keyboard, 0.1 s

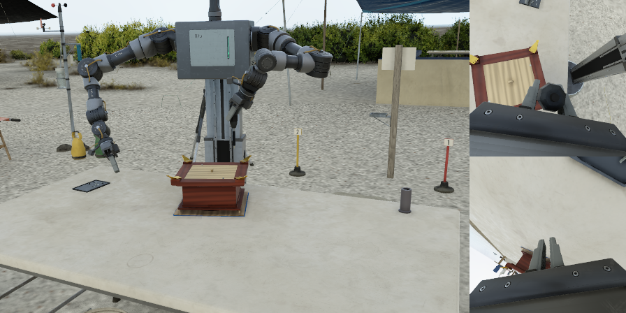R -554 602 2077, 39 78 -48, -1 53 85, 9. L -22 352 1976, -49 82 29, 51 0 86, 31. Base. Camera 698, -1 26 97, 100 2 0

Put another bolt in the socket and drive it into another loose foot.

R> a14 f6 w13 i5 e7 l2 L> d9 f8 w2 e1 x31
